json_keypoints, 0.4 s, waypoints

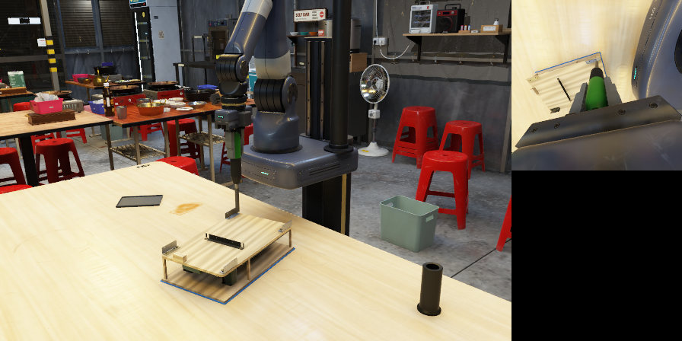R 275 87 1012, 0 -1 -100, -95 -32 0, 30. Base. Camera 979 1100 1332, -58 -76 -29, -79 61 -3
{"arm": {"points": [274.7, 87.5, 1132.3, 298.7, 94.7, 1012.3, 251.5, 78.7, 1012.3]}, "base": [0.0, 0.0, 0.000]}

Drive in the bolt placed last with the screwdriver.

{"arm": {"points": [272.6, 81.7, 1130.3, 282.5, 84.0, 1010.3, 263.5, 77.5, 1010.3]}, "base": [0.0, 0.1, 0.000]}
